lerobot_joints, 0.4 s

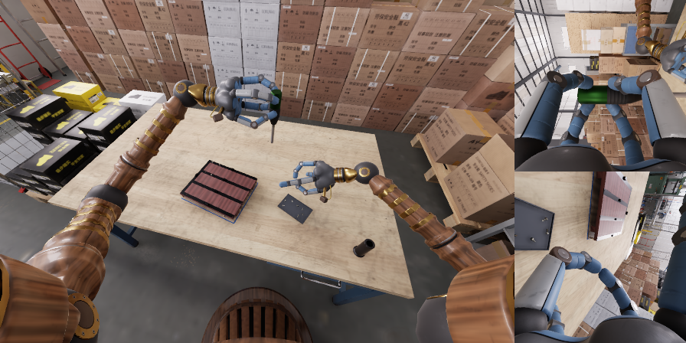R joints 82 54 -101 113 95 -50 -12, 623 -165 169, 29 81 -51, 73 15 67, 1, tips 0 -11 162, 144 0 160, 0 10 162, -144 0 160. L joints 40 57 -61 102 128 -61 -9, 641 -51 528, -18 -98 -1, -70 14 -70, 41, tips 0 32 177, 31 1 177, -1 -29 177, -29 -1 177. Torso joints 355. Base. Head 0 50. Camera 114 -1 835, 64 0 -77, 0 -100 0
{"right_j1.pos": 81.8, "right_j2.pos": 53.9, "right_j3.pos": -100.7, "right_j4.pos": 112.9, "right_j5.pos": 95.4, "right_j6.pos": -50.4, "right_j7.pos": -12.2, "right_grip.pos": 1, "right_thumb_x.pos": 0.0, "right_thumb_y.pos": -10.5, "right_thumb_z.pos": 162.5, "right_index_x.pos": 143.7, "right_index_y.pos": -0.1, "right_index_z.pos": 159.6, "right_middle_x.pos": -0.4, "right_middle_y.pos": 10.1, "right_middle_z.pos": 162.1, "right_ring_x.pos": -143.9, "right_ring_y.pos": -0.3, "right_ring_z.pos": 159.6, "left_j1.pos": 39.7, "left_j2.pos": 56.7, "left_j3.pos": -61.0, "left_j4.pos": 101.8, "left_j5.pos": 128.4, "left_j6.pos": -61.4, "left_j7.pos": -8.7, "left_grip.pos": 21, "left_thumb_x.pos": 0.0, "left_thumb_y.pos": 31.7, "left_thumb_z.pos": 176.9, "left_index_x.pos": 31.0, "left_index_y.pos": 1.3, "left_index_z.pos": 177.1, "left_middle_x.pos": -1.3, "left_middle_y.pos": -28.7, "left_middle_z.pos": 177.0, "left_ring_x.pos": -29.3, "left_ring_y.pos": -1.3, "left_ring_z.pos": 177.0, "t1.pos": 355.3, "forward.pos": 0.0, "left.pos": 0.0, "turn_left.pos": 0.0, "pan.pos": 0.0, "tilt.pos": 50.1}

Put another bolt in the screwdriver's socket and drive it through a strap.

{"right_j1.pos": 72.3, "right_j2.pos": 64.2, "right_j3.pos": -102.9, "right_j4.pos": 114.6, "right_j5.pos": 81.2, "right_j6.pos": -54.3, "right_j7.pos": -14.4, "right_grip.pos": 5, "right_thumb_x.pos": 0.0, "right_thumb_y.pos": -14.5, "right_thumb_z.pos": 163.5, "right_index_x.pos": 145.6, "right_index_y.pos": -0.1, "right_index_z.pos": 158.3, "right_middle_x.pos": -0.4, "right_middle_y.pos": 14.1, "right_middle_z.pos": 163.1, "right_ring_x.pos": -147.6, "right_ring_y.pos": -0.3, "right_ring_z.pos": 156.6, "left_j1.pos": 39.7, "left_j2.pos": 56.7, "left_j3.pos": -60.9, "left_j4.pos": 101.8, "left_j5.pos": 128.5, "left_j6.pos": -61.4, "left_j7.pos": -8.7, "left_grip.pos": 13, "left_thumb_x.pos": -3.0, "left_thumb_y.pos": 11.2, "left_thumb_z.pos": 166.7, "left_index_x.pos": -1.2, "left_index_y.pos": -17.7, "left_index_z.pos": 156.6, "left_middle_x.pos": 17.7, "left_middle_y.pos": 2.3, "left_middle_z.pos": 157.9, "left_ring_x.pos": 2.6, "left_ring_y.pos": 17.7, "left_ring_z.pos": 156.9, "t1.pos": 355.3, "forward.pos": 0.0, "left.pos": 0.0, "turn_left.pos": 0.0, "pan.pos": -0.1, "tilt.pos": 50.2}
